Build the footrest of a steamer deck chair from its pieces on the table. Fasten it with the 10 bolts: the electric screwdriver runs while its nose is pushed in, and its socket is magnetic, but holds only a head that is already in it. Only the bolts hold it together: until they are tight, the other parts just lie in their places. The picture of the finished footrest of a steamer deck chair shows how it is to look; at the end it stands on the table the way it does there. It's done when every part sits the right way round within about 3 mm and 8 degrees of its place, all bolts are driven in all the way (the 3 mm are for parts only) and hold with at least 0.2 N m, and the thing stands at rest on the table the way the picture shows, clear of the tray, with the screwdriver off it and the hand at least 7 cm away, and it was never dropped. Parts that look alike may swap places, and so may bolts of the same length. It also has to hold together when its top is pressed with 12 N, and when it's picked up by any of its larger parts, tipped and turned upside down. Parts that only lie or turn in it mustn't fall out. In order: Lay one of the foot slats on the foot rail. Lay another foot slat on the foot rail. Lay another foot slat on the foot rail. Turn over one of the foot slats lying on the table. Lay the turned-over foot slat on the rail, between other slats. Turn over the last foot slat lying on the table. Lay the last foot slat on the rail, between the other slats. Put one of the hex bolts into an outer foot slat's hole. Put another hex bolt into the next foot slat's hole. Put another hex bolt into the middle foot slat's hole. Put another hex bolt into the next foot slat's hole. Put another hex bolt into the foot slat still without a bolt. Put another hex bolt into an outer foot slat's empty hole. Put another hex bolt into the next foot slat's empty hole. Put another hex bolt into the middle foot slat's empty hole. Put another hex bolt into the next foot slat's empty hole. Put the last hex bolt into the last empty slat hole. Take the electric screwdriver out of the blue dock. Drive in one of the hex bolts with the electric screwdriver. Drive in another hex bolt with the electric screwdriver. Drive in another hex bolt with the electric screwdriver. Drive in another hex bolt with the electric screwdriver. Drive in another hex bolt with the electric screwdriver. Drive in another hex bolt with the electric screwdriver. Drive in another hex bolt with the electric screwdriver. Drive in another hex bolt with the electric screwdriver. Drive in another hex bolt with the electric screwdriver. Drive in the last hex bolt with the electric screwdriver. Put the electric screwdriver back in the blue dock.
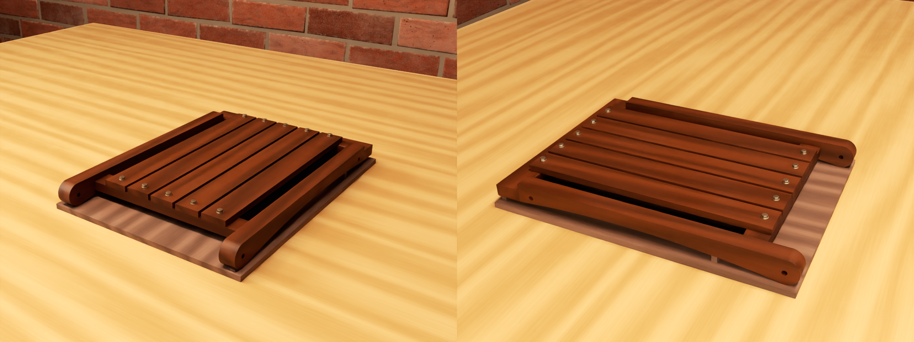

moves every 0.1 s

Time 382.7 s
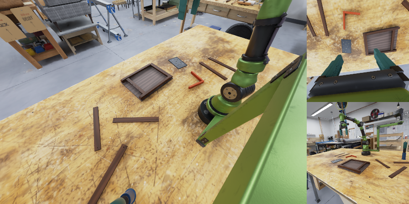C555 R545541411501600500427501431094e579503344

hold
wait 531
R503503500
R508510501
R516517503
R525524504500501500500
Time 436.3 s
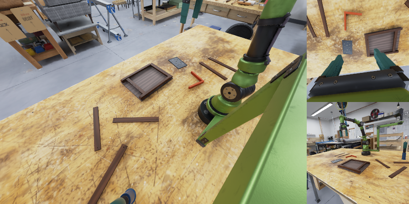C555 R549545411501600500427501431094e580503342

R532529504500502500460
R535533505500502500460
R536534506500502500460
R537535506500503500500
R539536506500503500460
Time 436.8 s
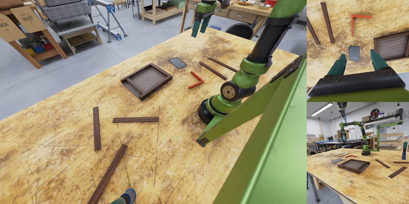C555 R567562414500600500425500434073e585501338

R538537506500503500471
R537537506500503500500
R537537506500503499500
R538537505500503499500
R539536505500503500500
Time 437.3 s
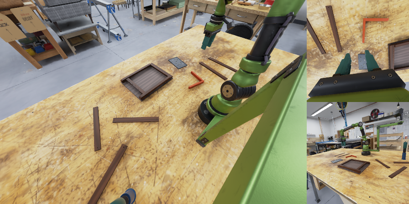C555 R589584417500600500421500439044e587502343

R538536505501503500500
R537537505501503500500
R536537504500503500500
R536536503500503500500
R536536503500503500500
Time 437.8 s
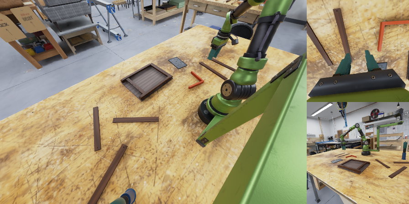C555 R609603419500600500418500443044e590506354

R535537504500503500500
R531536504
R526535504501502499500
R519532504
R512528502
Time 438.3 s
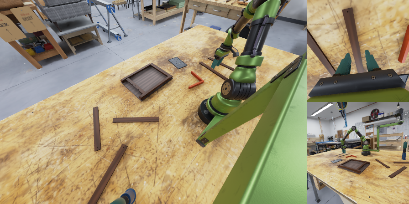C555 R622621421500600500416500446044e596514367

R505523501
R502517500
R500510500500501500500
hold
hold
